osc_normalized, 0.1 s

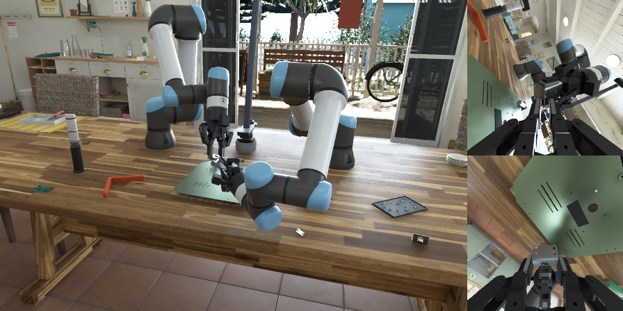R 457 -3 915, 49 11 -86, -71 62 -33, 37. L 506 40 889, -70 -68 21, -9 38 92, 13. Camera 1522 347 1338, -90 -24 -37, -26 96 1

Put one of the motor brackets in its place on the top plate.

[0.000, 0.000, 0.000, 0.000, 0.000, 0.000, 0.39, -0.014, -0.015, 0.002, -0.015, 0.003, 0.000, 0.70]
